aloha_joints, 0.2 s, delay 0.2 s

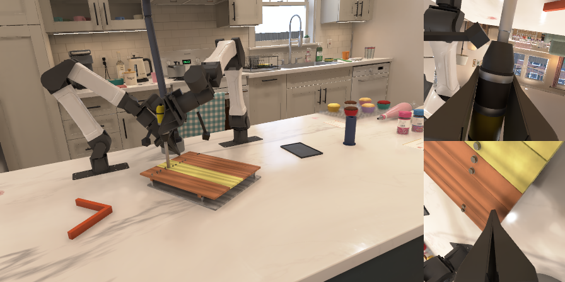R joints 79 -24 153 11 100 -80, 184 -34 53, 29 59 -75, -31 -69 -66, 0. L joints 46 12 100 24 33 -40, 270 -101 170, -33 -86 -39, 93 -36 0, 32. Camera 1169 -317 412, -88 38 -30, 41 91 -7
[0.805, 0.203, 1.742, 0.414, 0.582, -0.704, 0.42, 1.379, -0.421, 2.674, 0.190, 1.740, -1.388, 0.00]

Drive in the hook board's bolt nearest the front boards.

[0.805, 0.203, 1.743, 0.414, 0.582, -0.704, 0.29, 1.379, -0.421, 2.674, 0.190, 1.740, -1.388, 0.00]
